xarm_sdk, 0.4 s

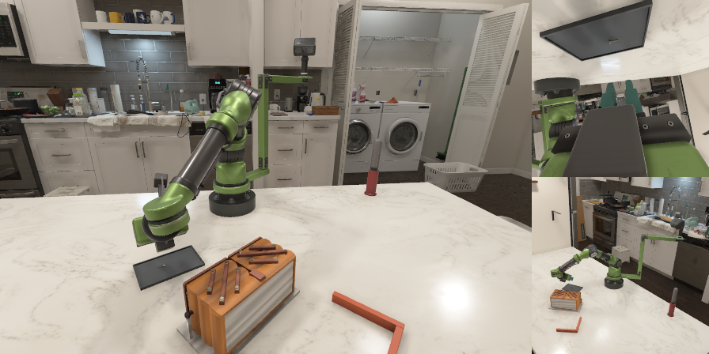R 116 -351 96, -76 26 -60, -33 -94 0, 20. Camera 634 -599 417, -59 74 -33, 78 62 0
arm.set_servo_cartesian([115.5, -350.9, 95.5, 179.7, 53.2, -19.6])
arm.set_gripper_position(180)

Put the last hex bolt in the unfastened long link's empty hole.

arm.set_servo_cartesian([118.4, -347.4, 93.9, 180.4, 61.5, 7.8])
